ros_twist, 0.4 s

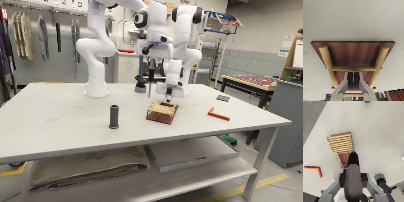R 476 -101 302, -2 0 -100, -72 -69 1, 28. L 355 91 45, 18 -15 -97, 61 79 -1, 2. Camera 1292 -425 406, -87 36 -33, 35 93 10

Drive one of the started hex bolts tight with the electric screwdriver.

right_twist: {linear: {x: -0.039, y: 0.087, z: -0.057}, angular: {x: 0.01, y: 0.00, z: 0.32}}
right_gripper: {position: 0.000}
left_twist: {linear: {x: 0.000, y: 0.000, z: 0.000}, angular: {x: 0.00, y: 0.00, z: 0.00}}
left_gripper: {position: 0.006}
